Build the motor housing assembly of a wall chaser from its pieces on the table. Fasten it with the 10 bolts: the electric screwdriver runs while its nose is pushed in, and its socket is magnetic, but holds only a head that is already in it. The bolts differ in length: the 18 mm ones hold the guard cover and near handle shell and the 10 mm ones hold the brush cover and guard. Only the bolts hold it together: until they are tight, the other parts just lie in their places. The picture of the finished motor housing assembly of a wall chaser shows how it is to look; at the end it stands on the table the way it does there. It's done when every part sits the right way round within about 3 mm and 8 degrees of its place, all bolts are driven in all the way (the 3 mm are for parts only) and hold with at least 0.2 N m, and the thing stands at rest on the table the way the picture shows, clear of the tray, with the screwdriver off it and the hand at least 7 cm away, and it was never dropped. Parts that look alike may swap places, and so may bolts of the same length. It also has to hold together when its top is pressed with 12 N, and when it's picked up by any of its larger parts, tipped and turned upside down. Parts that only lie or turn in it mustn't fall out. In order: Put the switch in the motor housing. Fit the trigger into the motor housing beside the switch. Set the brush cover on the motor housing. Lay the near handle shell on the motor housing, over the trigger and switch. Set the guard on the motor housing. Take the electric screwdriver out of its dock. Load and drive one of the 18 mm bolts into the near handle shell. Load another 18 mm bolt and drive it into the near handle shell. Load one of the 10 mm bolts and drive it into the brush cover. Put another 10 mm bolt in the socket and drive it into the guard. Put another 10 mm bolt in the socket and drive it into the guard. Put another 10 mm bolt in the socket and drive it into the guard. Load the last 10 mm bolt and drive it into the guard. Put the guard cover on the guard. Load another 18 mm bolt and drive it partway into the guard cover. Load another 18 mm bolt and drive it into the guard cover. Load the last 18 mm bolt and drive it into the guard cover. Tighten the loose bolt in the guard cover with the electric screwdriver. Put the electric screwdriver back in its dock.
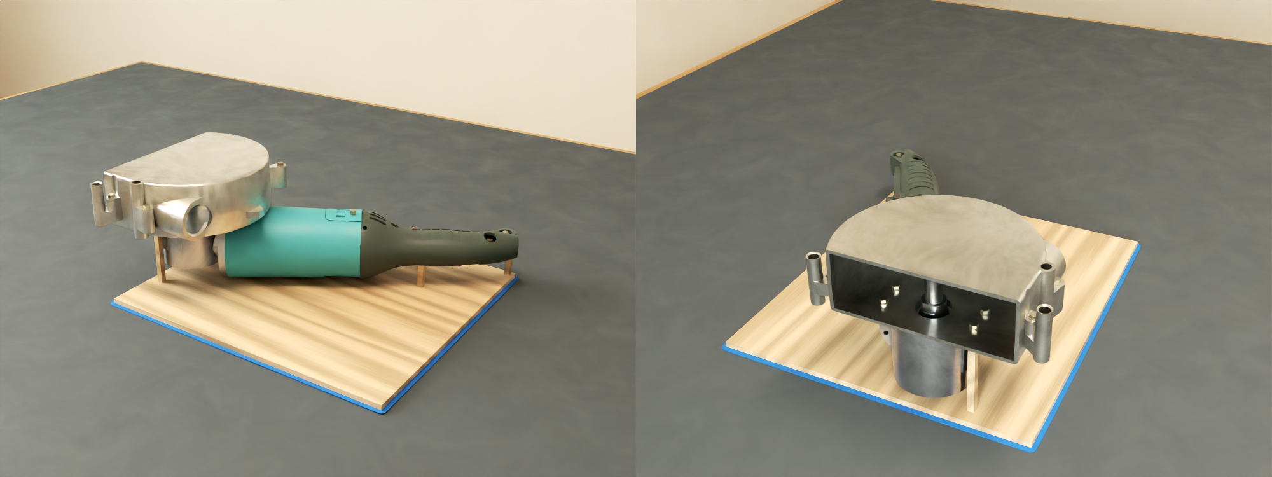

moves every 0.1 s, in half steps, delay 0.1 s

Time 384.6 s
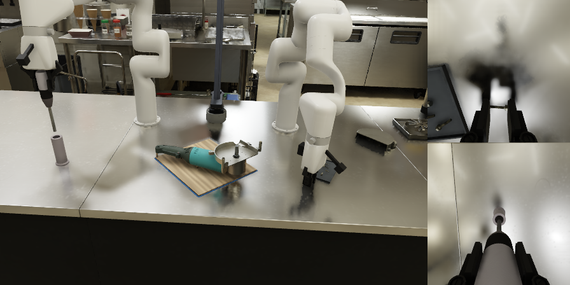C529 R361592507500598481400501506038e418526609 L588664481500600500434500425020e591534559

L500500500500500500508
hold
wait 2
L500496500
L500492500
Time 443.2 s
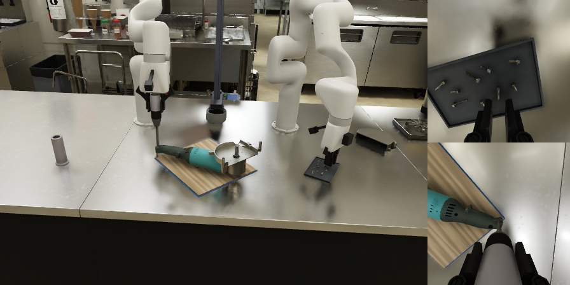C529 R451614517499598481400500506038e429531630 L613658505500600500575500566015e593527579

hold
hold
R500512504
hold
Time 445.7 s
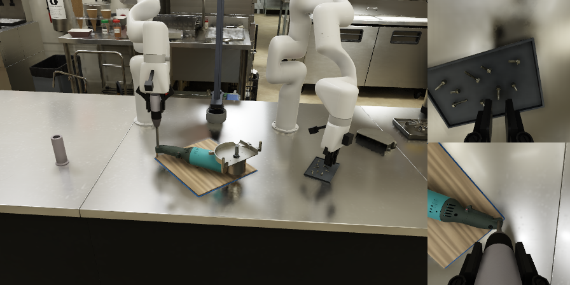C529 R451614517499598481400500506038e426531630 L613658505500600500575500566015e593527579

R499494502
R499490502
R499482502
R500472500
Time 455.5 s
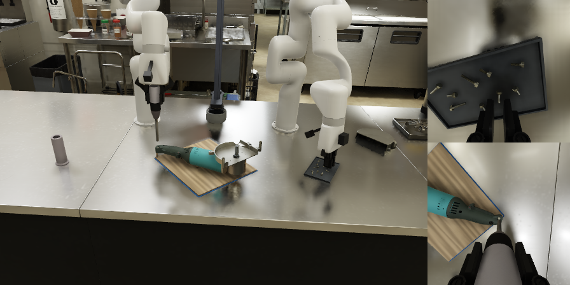C529 R451606518499598482400500506038e426531632 L613661505508599491575500566011e593527579

L502508501
L500506500
L500506500
L499506502
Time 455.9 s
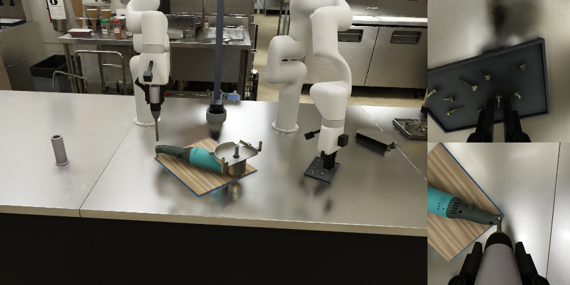C529 R451606518499598482400500506038e426531632 L613662505508599491575500566011e593528578

L500506500
L500504500
L500500500
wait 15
L500502500500500500495
L500502500500500500495
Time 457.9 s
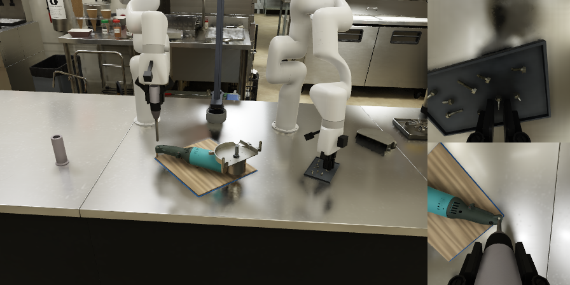C529 R451606518499598482400500506038e426531632 L613663505508599491575500566011e594528577

L500502500500500500495
L500502500500500500491
hold
hold
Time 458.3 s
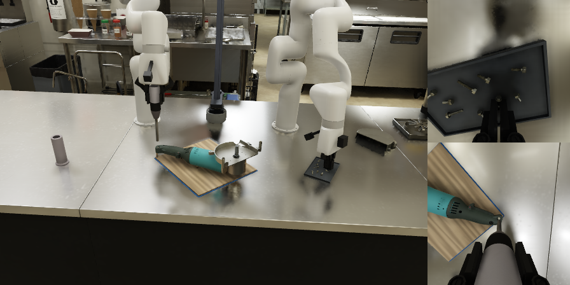C529 R451606518499598482400500506038e426531632 L613663505508599491575500566003e594528577

hold
hold
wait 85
R499496502 L500500500
R494494508500498500500 L500496500
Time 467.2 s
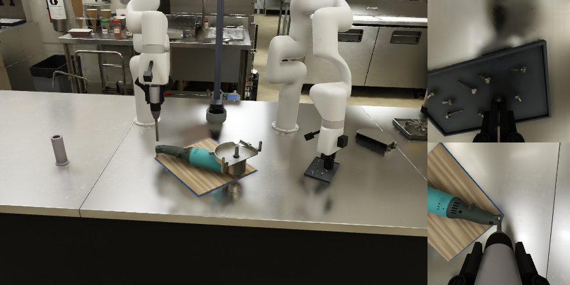C529 R451606518499598482400500506038e426531632 L613663505508599491575500566002e594528577

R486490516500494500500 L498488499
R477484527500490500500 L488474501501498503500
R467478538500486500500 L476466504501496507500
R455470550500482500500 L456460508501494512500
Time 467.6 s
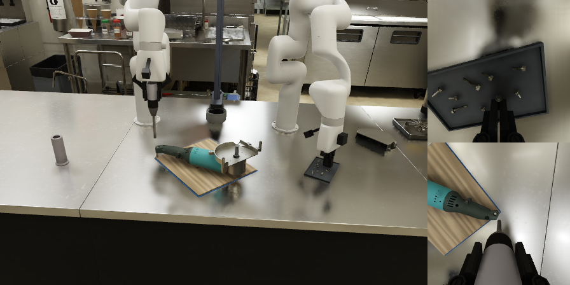C529 R446603523500598481400500499038e424535639 L610658505506599491574501567002e592527582

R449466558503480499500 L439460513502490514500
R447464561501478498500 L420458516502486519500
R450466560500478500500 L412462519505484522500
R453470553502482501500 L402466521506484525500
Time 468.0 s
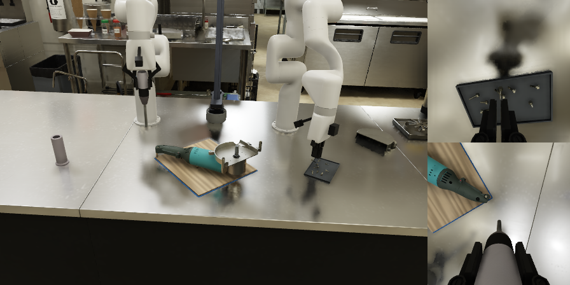C529 R435597535504598481401501483038e419545653 L595650509494600493567509573005e589526595

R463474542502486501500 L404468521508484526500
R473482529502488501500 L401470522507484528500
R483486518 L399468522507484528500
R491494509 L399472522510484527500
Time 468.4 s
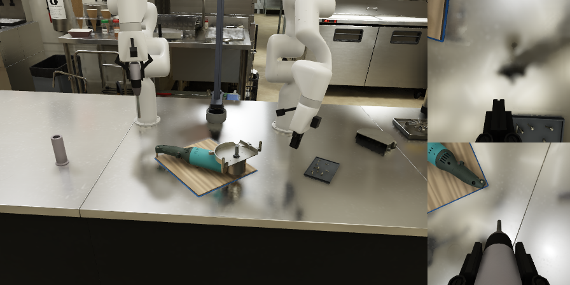C529 R429593542505598482403501475038e418550658 L574643513477597496556517581000e589526604

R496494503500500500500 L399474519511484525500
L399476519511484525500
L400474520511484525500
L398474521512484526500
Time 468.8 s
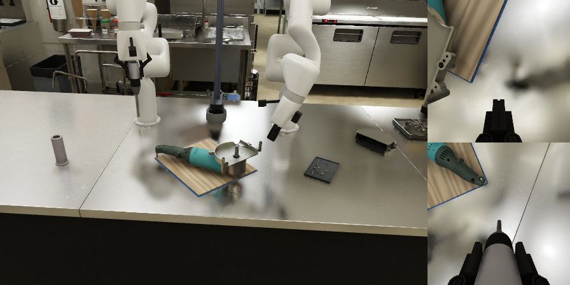C529 R429593543505598482403501475038e418550658 L553638518461592499543519588000e590527607

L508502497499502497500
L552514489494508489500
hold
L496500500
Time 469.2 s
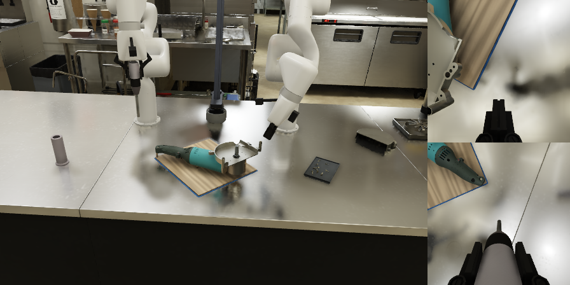C529 R429593543505598482403501475038e418550658 L554638518461592500544519588000e591527607

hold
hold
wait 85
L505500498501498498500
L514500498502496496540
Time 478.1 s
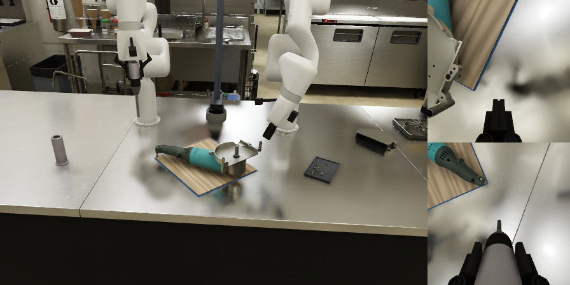C529 R429593543505598482403501475038e418550658 L554639518461592499543519588000e591527607

L527500495503492493540
L538500494503488488540
L549500490506484483540
L561502488507480479540
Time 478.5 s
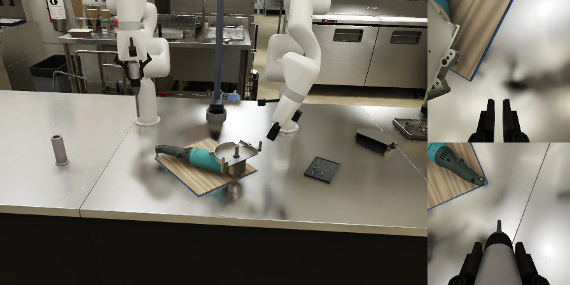C529 R429593543505598482403501475038e418550658 L561639516467595499538514591018e590527607

L569502486507476477540
L575502486507476477538
L571500485504476478500
L573500485504476478500
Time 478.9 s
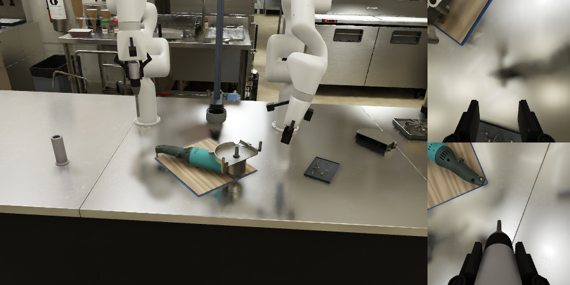C529 R429593543505598482403501475038e418550658 L575639514483599500524505597054e587527606

L562500489503478479500
L553500490502482481500
L539502492500486485500
L527500495501490489500
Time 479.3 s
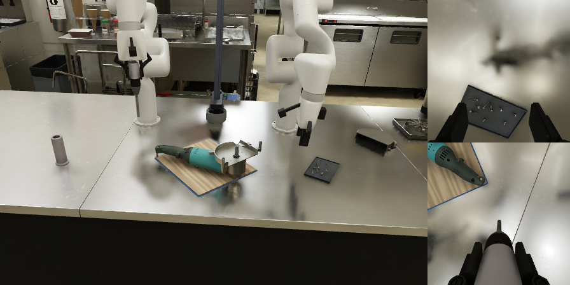C529 R429593543505598482403501475038e418550658 L588639511496600500509501600070e586526603

L516500499501494494500
L507500499
hold
hold
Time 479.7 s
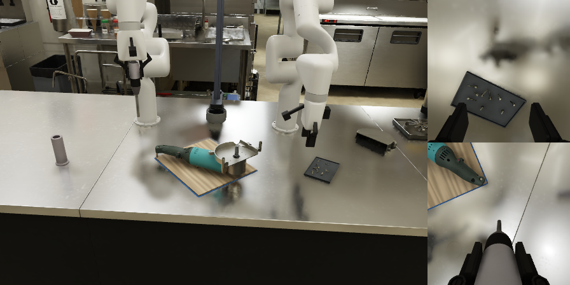C529 R429593543505598482403501475038e418550658 L591639511500600500506500600070e586526603

hold
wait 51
L501500498500496500500
L504502495500492500460
L508506493500486500460
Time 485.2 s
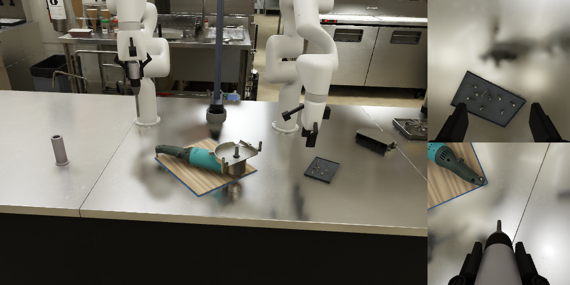C529 R429593543505598482403501475038e418550658 L591639510500600500503500600069e586526602

L511508492500480500460
L511510490500472500460
L515512487500468500463
L516514485500466500500
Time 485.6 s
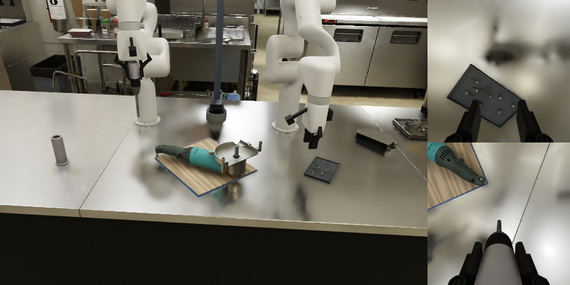C529 R429593543505598482403501475038e418550658 L593642508500600500484500599034e586526598

L517512483500464500500
L517514483500464500500
L515514483500464500500
L517514483500464500500
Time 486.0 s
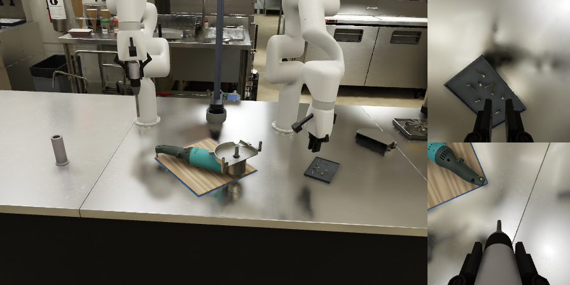C529 R429593543505598482403501475038e418550658 L597644505500600500459500591015e587526592

L516514485500464500500
L516514485498464499500
L516514485498464499500
L516514485500466500500
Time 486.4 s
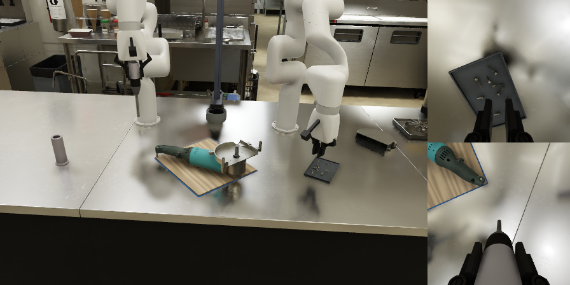C529 R429593543505598482403501475038e418550658 L600647501500600500437500577015e589526587

L516514485500466500500
L517514483500466500500
L516516485500466500500
L514520489500470500500
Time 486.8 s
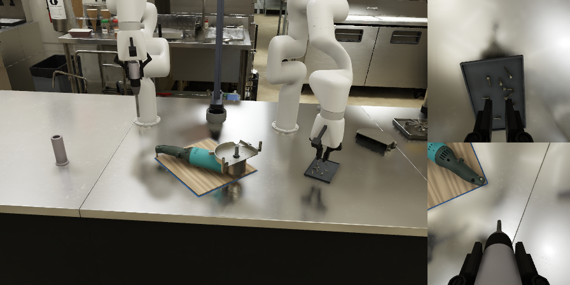C529 R429593543505598482403501475038e418550658 L603650498500600500419499559015e591527581

L510522489498476499500
L508526493500484500500
L504526497500492500500
L503522499
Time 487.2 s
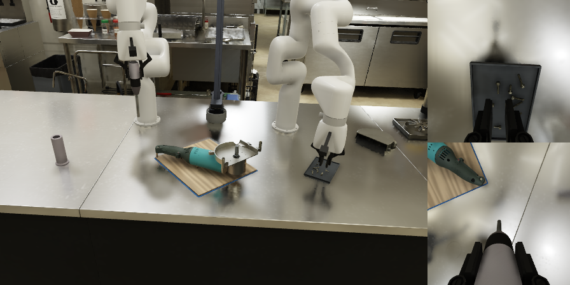C529 R429593543505598482403501475038e418550658 L605656497500600500412499548015e593528576

L500516500
L500510500
hold
hold
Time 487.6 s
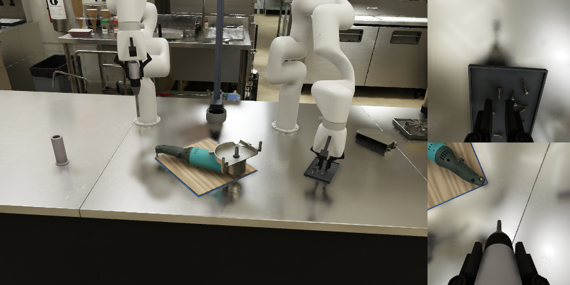C529 R429593543505598482403501475038e418550658 L605658497500600500413500548015e594529574

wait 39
L500502500500498500495
L500504500
L498506499500500500500
L498508499
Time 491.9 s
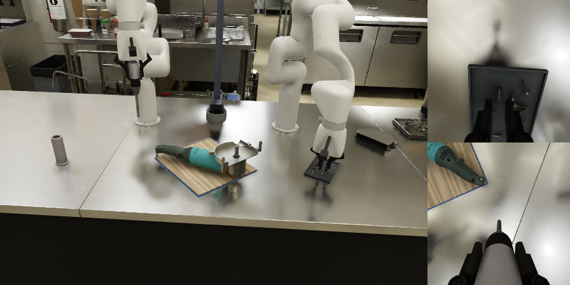C529 R429593543505598482403501475038e418550658 L605658497500600500412500548009e594529573

L500510500
L500510500
L500510500
L500510500
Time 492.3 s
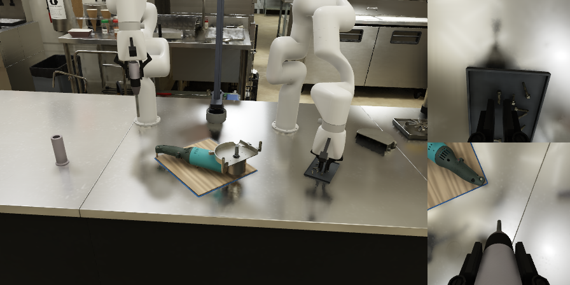C529 R429593543505598482403501475038e418550658 L605660497500600500412500548010e595529572

L502508501
L502508501
L500508500
L500506500
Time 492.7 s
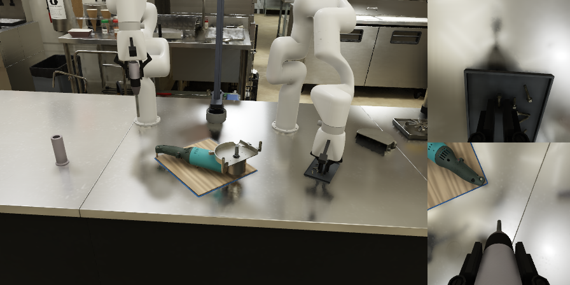C529 R429593543505598482403501475038e418550658 L605662497500600500412500548010e595530570

L500504500
L500504500
hold
L500500500
